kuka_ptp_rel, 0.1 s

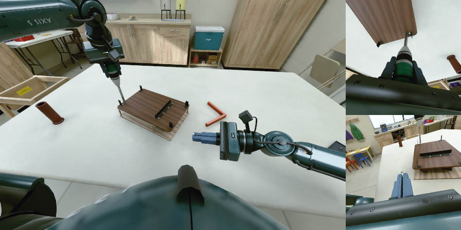R joints 53 68 -77 133 -54 16 -63, 337 -46 116, 17 96 -24, 98 -18 0, 2. L joints 122 47 -110 91 -88 88 -105, 543 302 227, 28 19 -94, -58 82 0, 37. Torso joints 269. Base. Head 6 45. Camera 110 9 439, 70 7 -71, 10 -99 0

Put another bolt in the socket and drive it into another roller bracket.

R: GRIP(0.0)
L: GRIP(0.4)
